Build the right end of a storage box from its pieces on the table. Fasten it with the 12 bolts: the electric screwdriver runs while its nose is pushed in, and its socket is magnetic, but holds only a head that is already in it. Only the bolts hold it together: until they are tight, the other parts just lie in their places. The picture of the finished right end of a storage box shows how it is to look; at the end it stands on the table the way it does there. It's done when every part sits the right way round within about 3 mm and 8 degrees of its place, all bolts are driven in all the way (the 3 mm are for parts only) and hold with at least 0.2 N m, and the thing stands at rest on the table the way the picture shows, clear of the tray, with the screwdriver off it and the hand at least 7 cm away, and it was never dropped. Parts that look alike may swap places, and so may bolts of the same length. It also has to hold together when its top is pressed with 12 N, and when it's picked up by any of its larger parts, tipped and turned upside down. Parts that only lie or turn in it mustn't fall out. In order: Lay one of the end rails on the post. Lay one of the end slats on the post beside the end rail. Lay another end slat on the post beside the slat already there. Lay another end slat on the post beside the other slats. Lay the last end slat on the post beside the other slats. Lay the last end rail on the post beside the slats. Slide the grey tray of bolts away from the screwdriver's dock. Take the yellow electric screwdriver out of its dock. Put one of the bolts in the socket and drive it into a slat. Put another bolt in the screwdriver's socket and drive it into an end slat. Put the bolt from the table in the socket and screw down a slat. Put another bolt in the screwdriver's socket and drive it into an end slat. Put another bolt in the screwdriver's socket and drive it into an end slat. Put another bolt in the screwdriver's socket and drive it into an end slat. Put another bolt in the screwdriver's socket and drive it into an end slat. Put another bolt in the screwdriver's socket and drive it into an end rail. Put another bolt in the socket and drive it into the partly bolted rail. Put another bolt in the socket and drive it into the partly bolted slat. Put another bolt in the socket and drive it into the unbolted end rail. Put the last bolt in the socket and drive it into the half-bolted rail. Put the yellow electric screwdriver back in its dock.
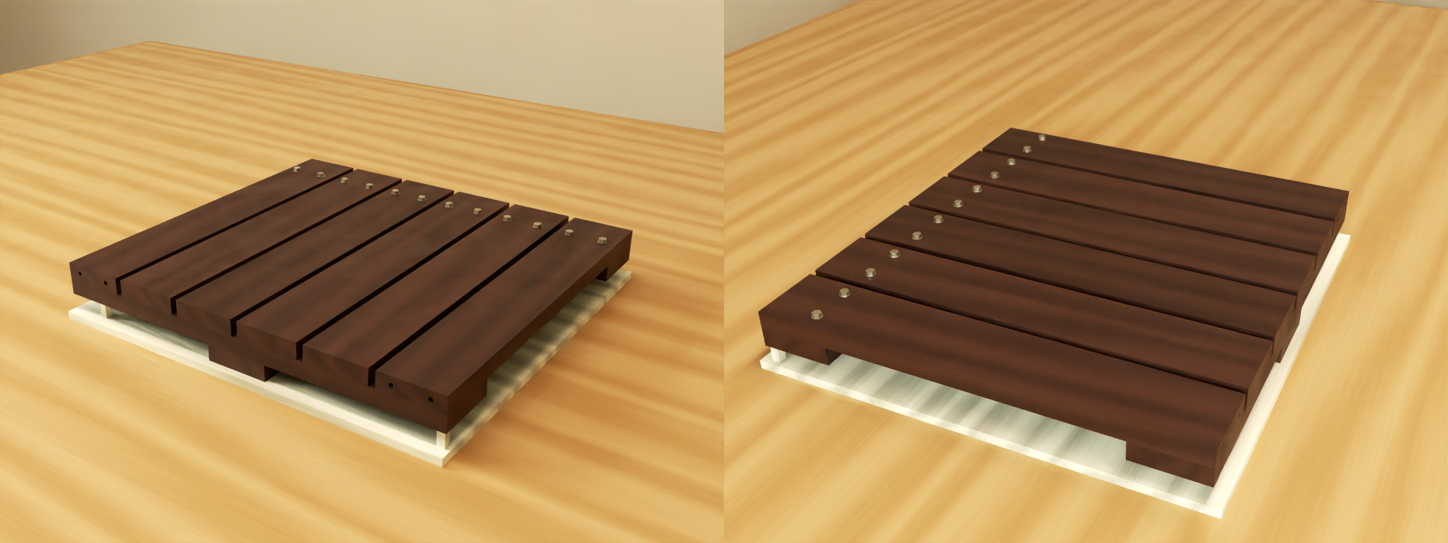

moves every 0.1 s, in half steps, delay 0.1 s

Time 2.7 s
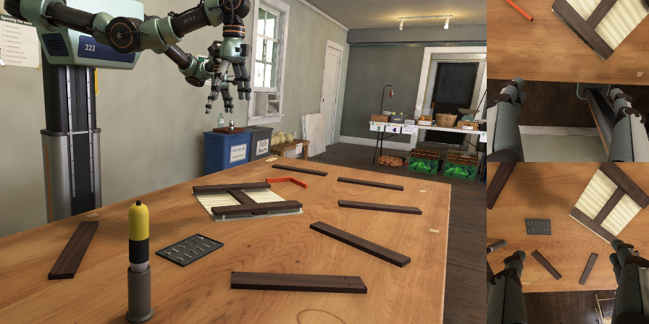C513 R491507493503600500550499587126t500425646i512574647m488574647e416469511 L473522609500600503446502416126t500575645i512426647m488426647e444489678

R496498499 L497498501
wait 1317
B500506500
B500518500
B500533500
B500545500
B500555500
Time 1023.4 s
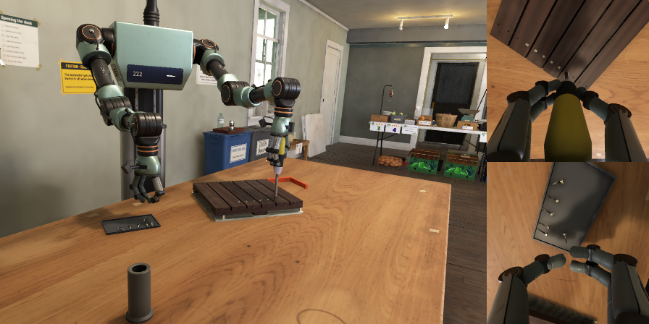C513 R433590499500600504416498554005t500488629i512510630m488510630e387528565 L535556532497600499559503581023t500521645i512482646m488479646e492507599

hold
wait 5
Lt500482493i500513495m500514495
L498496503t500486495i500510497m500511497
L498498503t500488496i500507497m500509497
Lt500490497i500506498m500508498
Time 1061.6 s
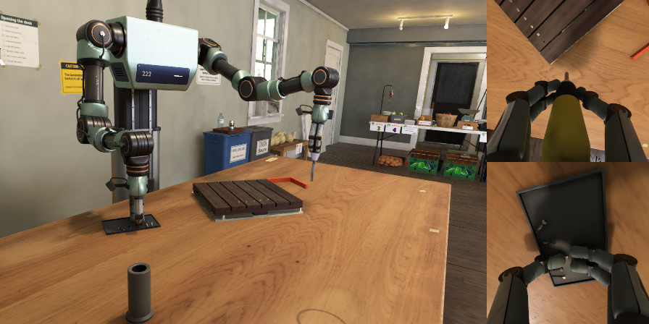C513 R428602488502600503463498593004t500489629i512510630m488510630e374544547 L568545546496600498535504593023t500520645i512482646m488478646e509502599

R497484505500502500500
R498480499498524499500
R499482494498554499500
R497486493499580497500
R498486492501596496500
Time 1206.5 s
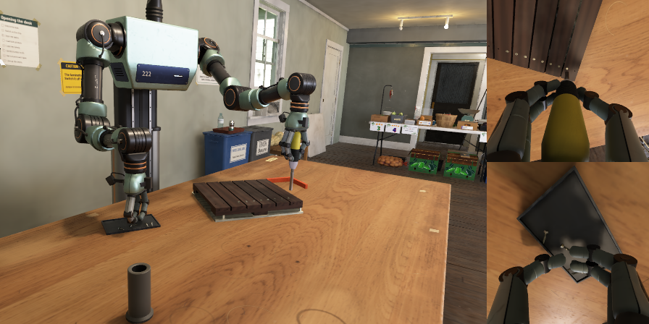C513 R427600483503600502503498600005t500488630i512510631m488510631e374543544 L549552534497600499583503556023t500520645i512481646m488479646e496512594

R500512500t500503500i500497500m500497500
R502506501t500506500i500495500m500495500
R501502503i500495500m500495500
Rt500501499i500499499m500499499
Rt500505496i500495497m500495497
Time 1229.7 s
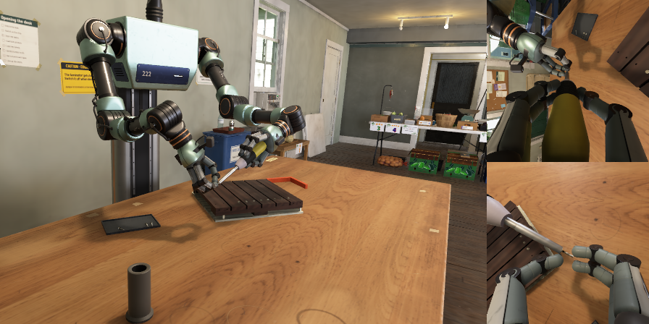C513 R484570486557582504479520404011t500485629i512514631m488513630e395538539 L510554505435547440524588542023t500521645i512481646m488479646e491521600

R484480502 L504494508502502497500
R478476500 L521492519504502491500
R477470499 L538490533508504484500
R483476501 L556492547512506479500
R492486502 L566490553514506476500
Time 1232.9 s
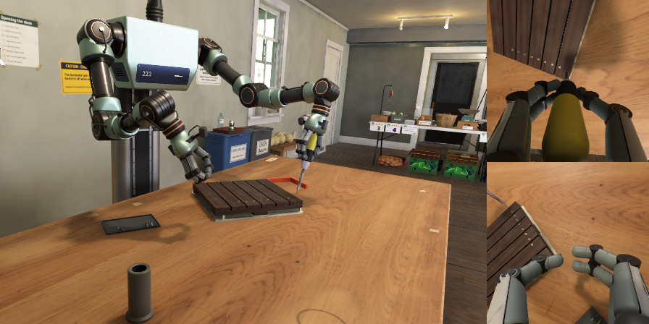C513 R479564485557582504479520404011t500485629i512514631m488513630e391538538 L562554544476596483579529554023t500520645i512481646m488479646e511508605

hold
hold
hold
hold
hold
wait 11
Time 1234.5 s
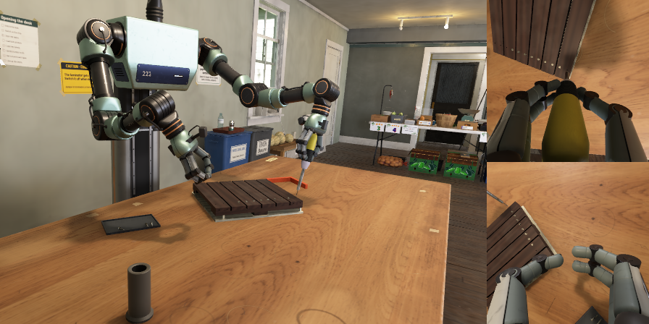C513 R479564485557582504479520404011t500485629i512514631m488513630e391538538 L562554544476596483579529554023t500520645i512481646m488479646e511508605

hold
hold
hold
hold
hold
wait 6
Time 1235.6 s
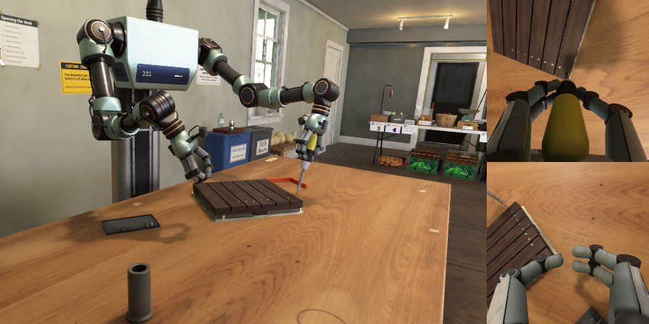C513 R479564485557582504479520404011t500485629i512514631m488513630e391538538 L562554544476596483579529554023t500520645i512481646m488479646e511508605

hold
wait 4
L495498504
L492504504500498500500i500515494
L492506504
L493504503
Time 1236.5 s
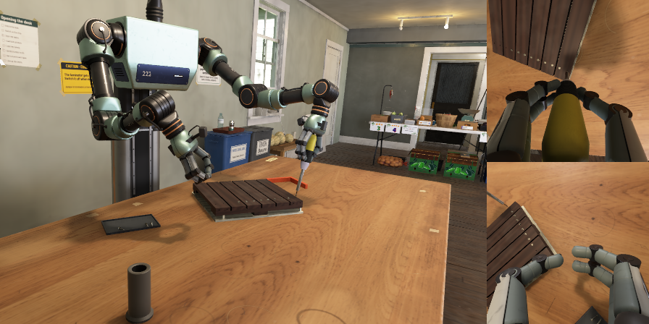C513 R479564485557582504479520404011t500485629i512514631m488513630e391538538 L562555544476596483578529555023t500520645i512481646m488479646e510509606

L496500502
hold
L499498502
L501498503
L502496504
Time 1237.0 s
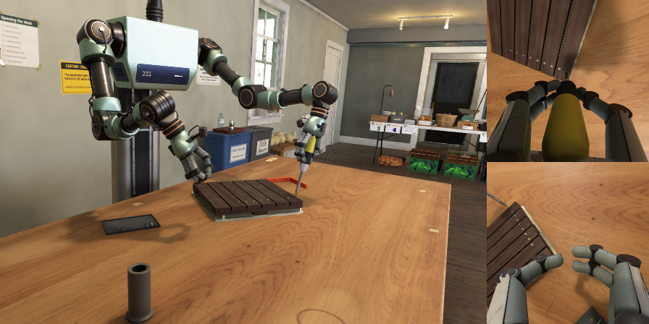C513 R479563485557582504479520404011t500485629i512514631m488513630e391538538 L562556544476596483578530555023t500520645i512481646m488479646e510509606

L501496506
L499496504501500498500
L498496503502500497500
L492496497504500493500
L486494493507500490500
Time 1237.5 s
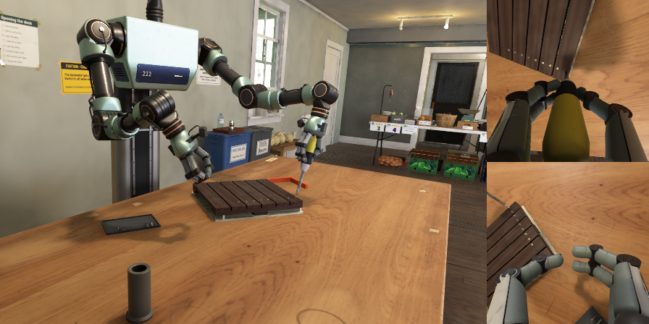C513 R479563485557582504479520404011t500485629i512514631m488513630e391538538 L562556544478596484579528555023t500520645i512481646m488479646e510509606

L480494487509500489500
L478496486511500488500
L475496483512500486500
L475498483512500486500
L477500484511500488500
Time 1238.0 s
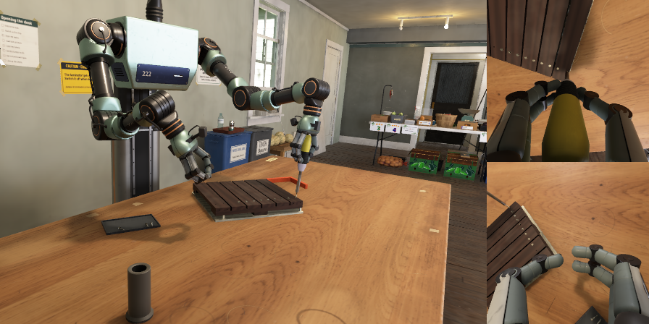C513 R479563485557582504479520404011t500485629i512514631m488513630e391538538 L557555540488599492581514557023t500520645i512481646m488479646e504511601

L479502488508500488500
L484502492506500492500
L491502496503500495500
hold
hold
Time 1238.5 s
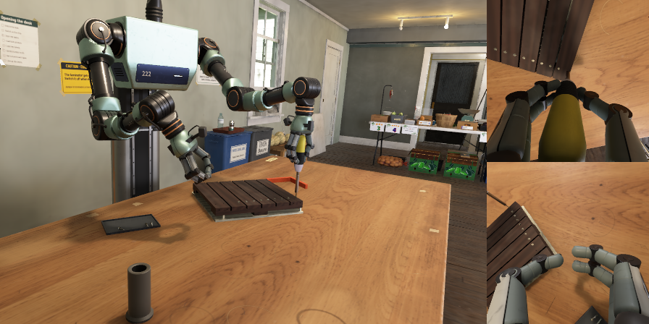C513 R479563485557582504479520404011t500485629i512514631m488513630e391538538 L554555537497600498582503558023t500520645i512481646m488479646e498512597

hold
hold
L498502503500500500500
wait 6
L498498503
L499494504
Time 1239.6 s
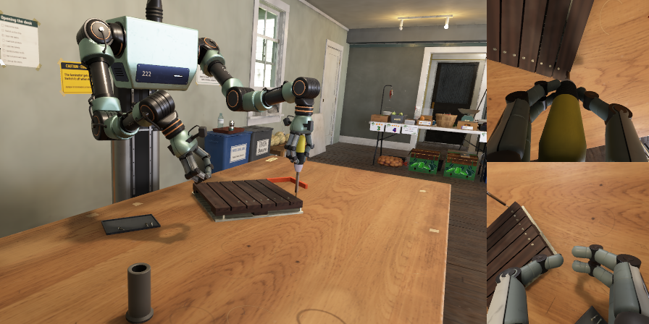C513 R479563485557582504479520404011t500485629i512514631m488513630e391538537 L554555537497600499582503558023t500520645i512481646m488479646e498512597

L501490503499500502500
L506488506497500505500
L513488513493500510500
L519492518488500514500
L521494519487500516500
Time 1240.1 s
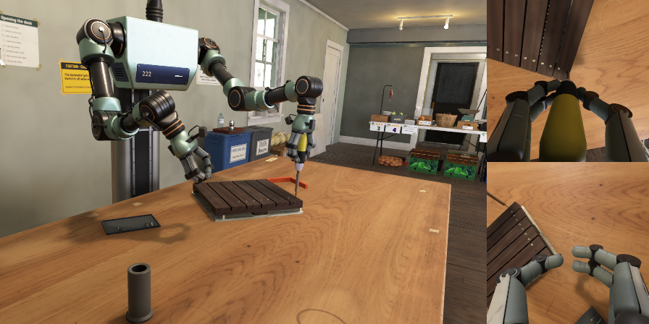C513 R479563485557582504479520404011t500485629i512514631m488513630e391538538 L556553539492600496581509558023t500520645i512481646m488479646e502511600

L521496519487500516500
L521496519484500516500
L518496517487500516500
L514496512491500511500
L507496507494500506500
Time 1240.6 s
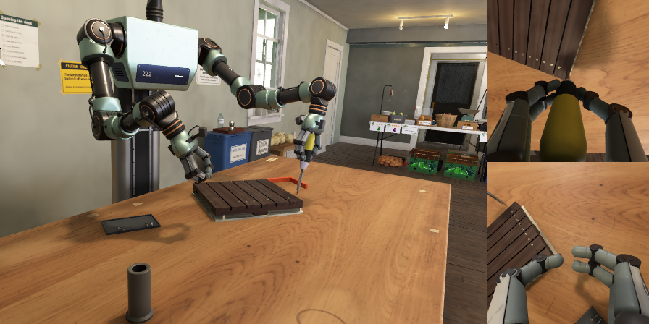C513 R479563485557582504479520404011t500485629i512514631m488513630e391538538 L562554543478596484579527555023t500520645i512481646m488479646e510508605

L501496506
hold
hold
hold
hold
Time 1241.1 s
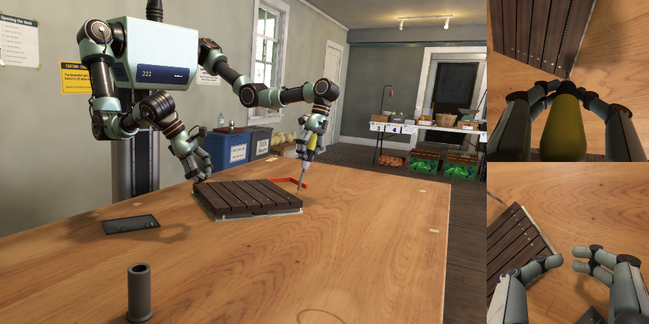C513 R479564485557582504479520404011t500485629i512514631m488513630e391538538 L563554544476596482578529555023t500520645i512481646m488479646e511508605

hold
hold
hold
hold
hold
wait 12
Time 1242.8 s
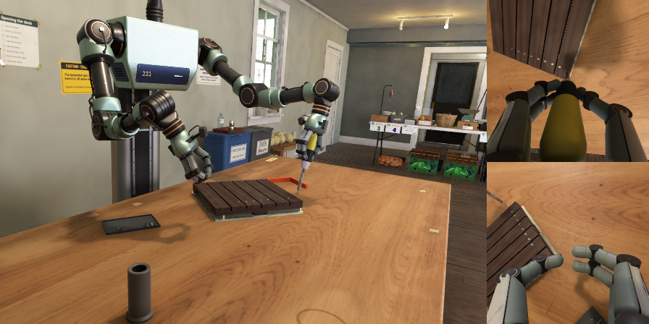C513 R479564485557582504479520404011t500485629i512514631m488513630e391538538 L562554544476596482578529555023t500520645i512481646m488479646e511508605

hold
hold
hold
hold
hold
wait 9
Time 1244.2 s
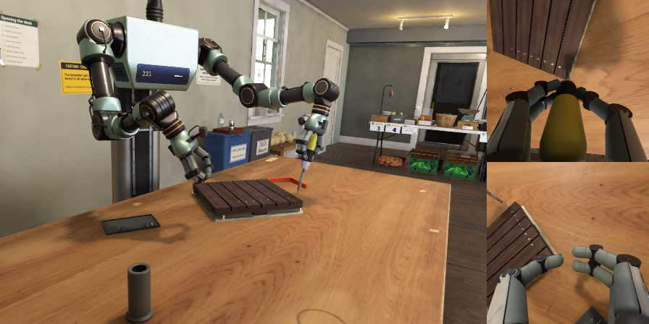C513 R479564485557582504479520404011t500485629i512514631m488513630e391538538 L563554544476596482578529555023t500520645i512481646m488479646e511508605

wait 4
L496498502499498502500
L492504504498494503500
L491506503499494502500
L493504503500496500500m500518494
L494500501
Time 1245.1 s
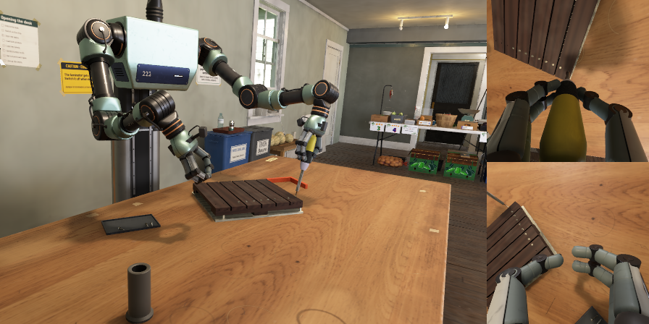C513 R479563485557582504479520404011t500485629i512514631m488513630e391538538 L562556544476595481576531557023t500520645i512481646m488479646e510509606

L496500502
hold
L501496503
L501496506
L501496506
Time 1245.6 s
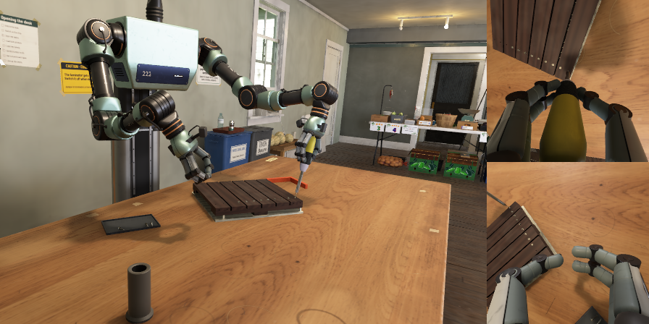C513 R479564485557582504479520404011t500485629i512514631m488513630e391538538 L562556544476595481576531558023t500520645i512481646m488479646e510509606

L501496506
L502496504501500498500
L496496499503500495500
L487494494507500490500
L479494488511500488500
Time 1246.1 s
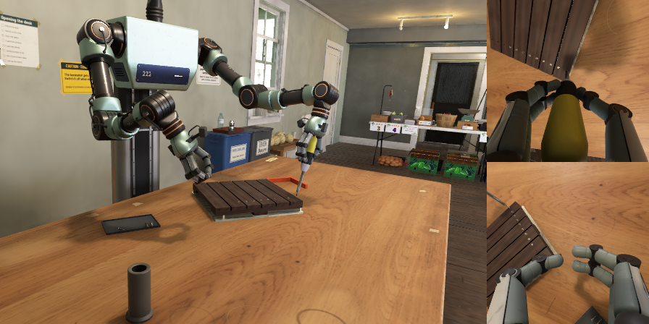C513 R479563485557582504479520404011t500485629i512514631m488513630e391538538 L562556544478596482576528558023t500520645i512481646m488479646e509510606

L475494483512500486500
L475496483512500486500
L476496486512500486500i500514495
L477498487511500488500
L480500487508500488500
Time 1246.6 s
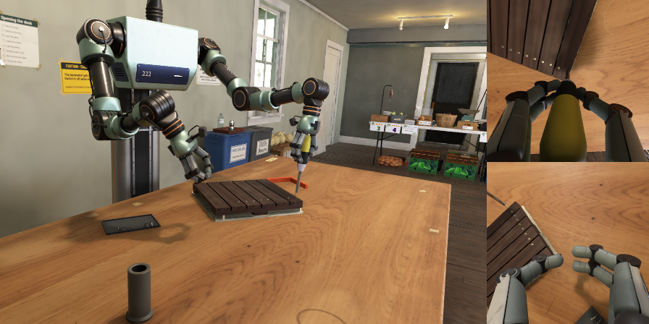C513 R479563485557582504479520404011t500485629i512514631m488513630e391538538 L556555540490599492579513560023t500520645i512481646m488479646e502512600

L484502492506500492500
L488502497503500495500
L493502500504500498500t500480492m500518493
hold
hold
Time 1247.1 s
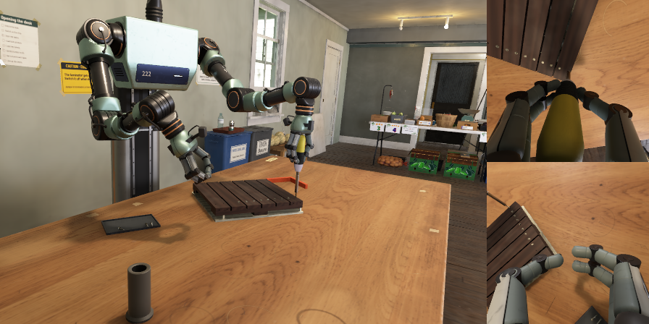C513 R479563485557582504479520404011t500485629i512514631m488513630e391538538 L554554538496600497579505561023t500520644i512481646m488479646e499513598

hold
hold
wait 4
L498500503
L498496503
L499494504499500502500
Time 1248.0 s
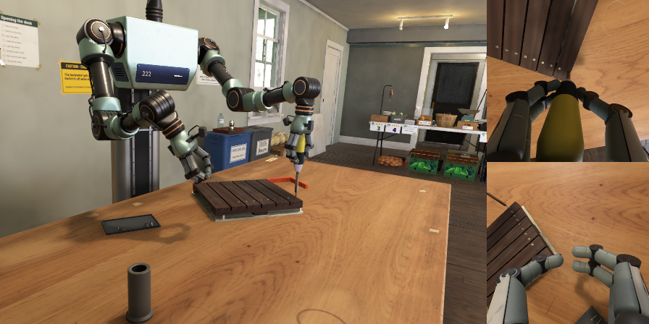C513 R479564485557582504479520404011t500485629i512514631m488513630e391538537 L554554538496600497579505561023t500520644i512481646m488479646e498513598

L502490504
L507488507494500506500
L511488512491500511500
L518492517488500514500
L524494518487500516500
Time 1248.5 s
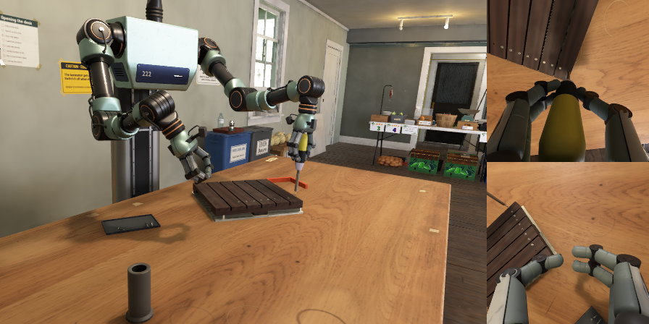C513 R479563485557582504479520404011t500485629i512514631m488513630e391538538 L556553539490599493579512560023t500520645i512481646m488479646e501513599

L524494518486500517500
L524496518486500517500
L516498516489500512500
L511496512492500509500
hold
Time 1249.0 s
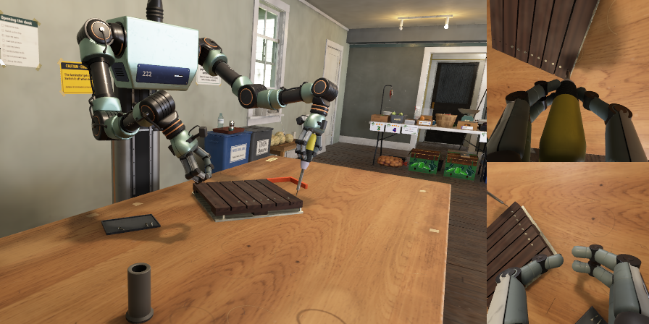C513 R479563485557582504479520404011t500485629i512514631m488513630e391538538 L562554544476595482576530558023t500520645i512481646m488479646e511508606

L501494503
hold
hold
hold
hold
hold
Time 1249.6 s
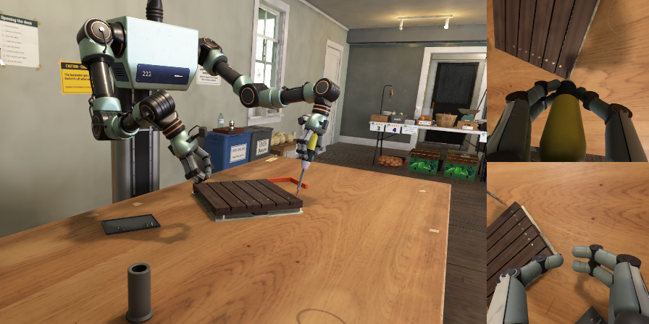C513 R479564485557582504479520404011t500485629i512514631m488513630e391538538 L563554544476595481576531558023t500520645i512481646m488479646e511508606

L496496502
hold
hold
hold
hold
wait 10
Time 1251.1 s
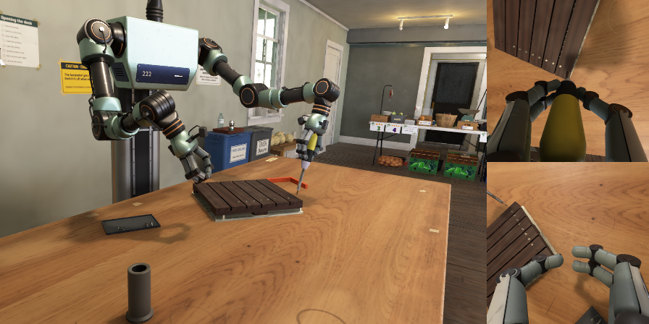C513 R479564485557582504479520404011t500485629i512514631m488513630e391538538 L562554544476595481576531558023t500520645i512481646m488479646e511508606

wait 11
Lm500519493
hold
hold
hold
hold
hold
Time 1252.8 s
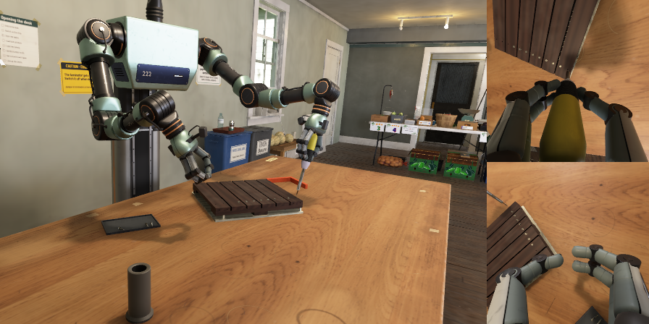C513 R479564485557582504479520404011t500485629i512514631m488513630e391538538 L563554544476595481576531558023t500520645i512481646m488479646e511508606

hold
L496496502
L493500503497498501500
L491504503
L492504504
L494502501
L496502502
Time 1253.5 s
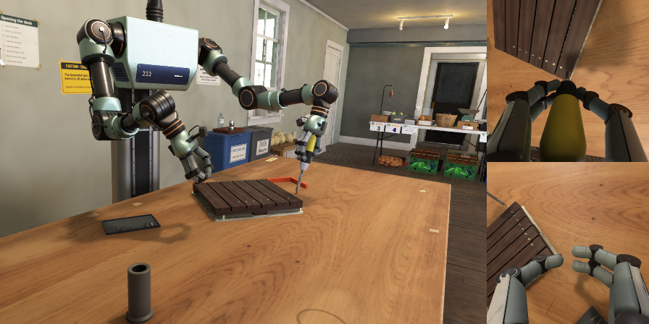C513 R479563485557582504479520404011t500485629i512514631m488513630e391538538 L561556544475595480575532558023t500520645i512481646m488479646e510510607

hold
L498498503
L499498504
L501498506
L501496506
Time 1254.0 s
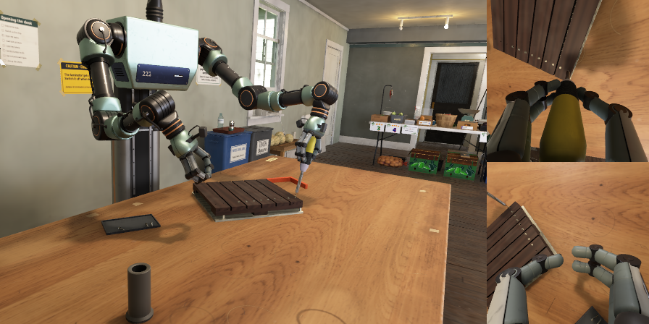C513 R479564485557582504479520404011t500485629i512514631m488513630e391538538 L562556544475595480575532558023t500520645i512481646m488479646e510510607

L501496503501500498500
L499496502502500497500
L491494496504500493500
L484492492508500488500
L477492487511500488500
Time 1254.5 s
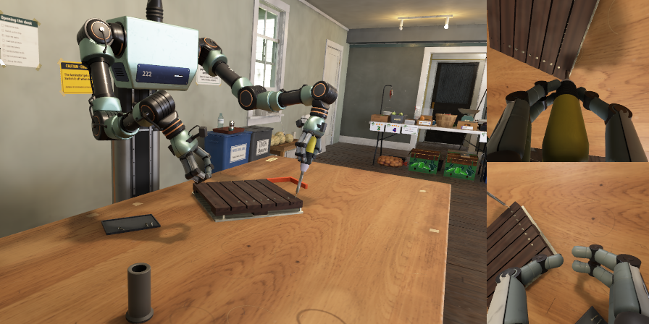C513 R479563485557582504479520404011t500485629i512514631m488513630e391538538 L561556544480596483576526559023t500521645i512481646m488479646e508511606

L477494484512500486500
L477496484512500486500
L477498484512500486500
L478500486511500488500
L481502489507500490500
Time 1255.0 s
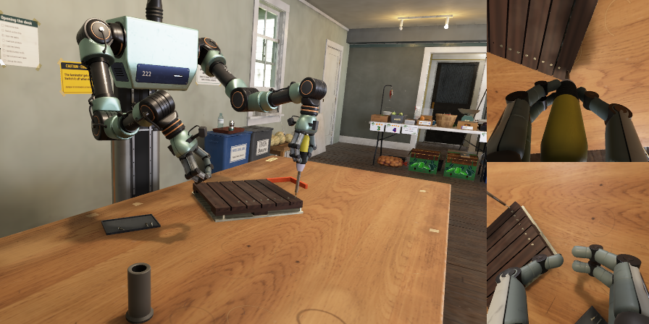C513 R479563485557582504479520404011t500485629i512514631m488513630e391538538 L556555540491599492579512561023t500520645i512481646m488479646e502513601

L487502494504500493500
L492502497503500495500
hold
L496502502
hold
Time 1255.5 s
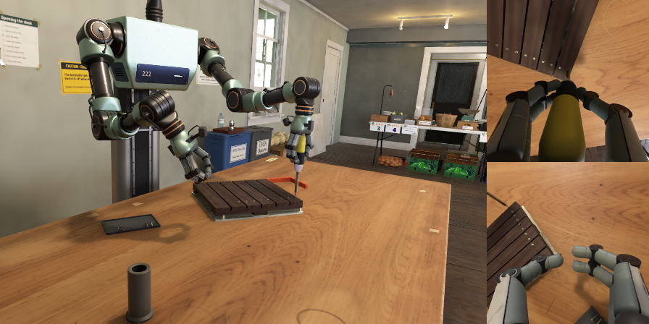C513 R479563485557582504479520404011t500485629i512514631m488513630e391538538 L554554538496600496579506561023t500520645i512481646m488479646e498514598

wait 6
L499498502
L499494502
L501492503499500502500
L504488505498500503500
L511488509494500508500
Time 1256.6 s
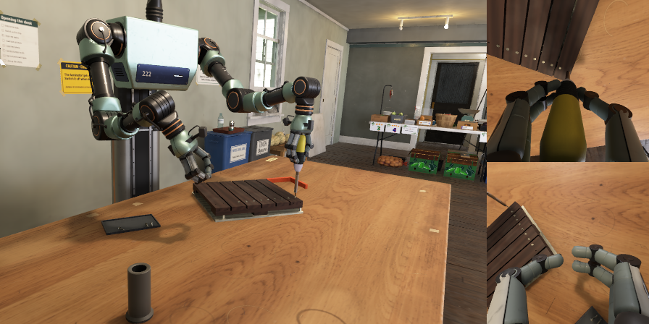C513 R479564485557582504479520404011t500485629i512514631m488513630e391538537 L554554538496600496579506561023t500520645i512481646m488479646e499514598

L514490514489500512500
L518494519488500514500
L523496520487500516500
L524496518486500517500
L522496517487500516500
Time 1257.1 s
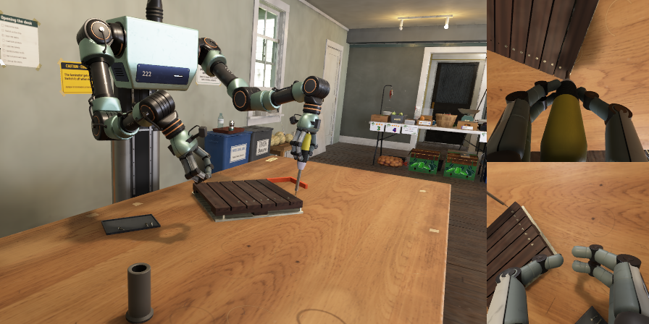C513 R479563485557582504479520404011t500485629i512514631m488513630e391538538 L559554542483598486577521560023t500520645i512482646m488479646e507511604

L516496516489500512500
L508496510493500507500
L501494506495500504500
hold
hold
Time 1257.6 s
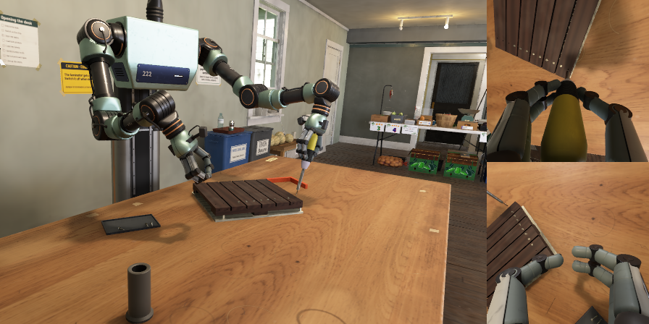C513 R479563485557582504479520404011t500485629i512514631m488513630e391538538 L562554544475595479575532558023t500521645i512482646m488479646e511509607

L499496502
hold
hold
hold
hold
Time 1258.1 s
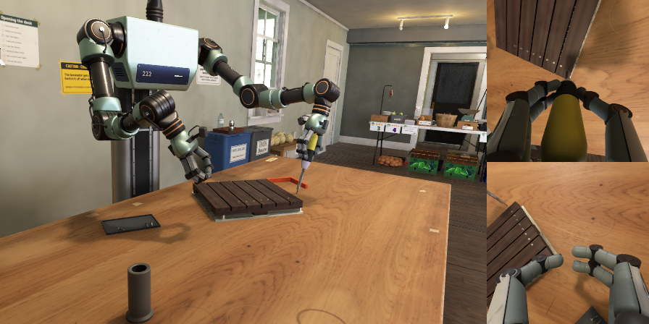C513 R479563485557582504479520404011t500485629i512514631m488513630e391538538 L563554544475595479575532558023t500521645i512482646m488479646e511509607

hold
hold
hold
hold
hold
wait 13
